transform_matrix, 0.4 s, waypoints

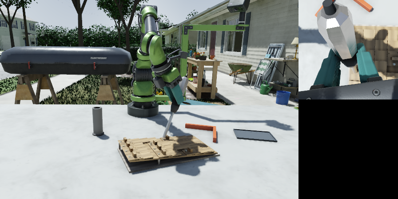R 381 123 173, -26 43 -86, 85 52 0, 30. Camera 1157 4 359, -97 2 -24, 2 100 1
matrix: -0.449 0.855 -0.261 0.381 0.738 0.519 0.431 0.123 0.504 0.001 -0.864 0.173; gripper: 0.030

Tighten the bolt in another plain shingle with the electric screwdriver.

matrix: -0.396 0.855 -0.335 0.435 0.648 0.518 0.558 0.131 0.651 0.004 -0.759 0.199; gripper: 0.001
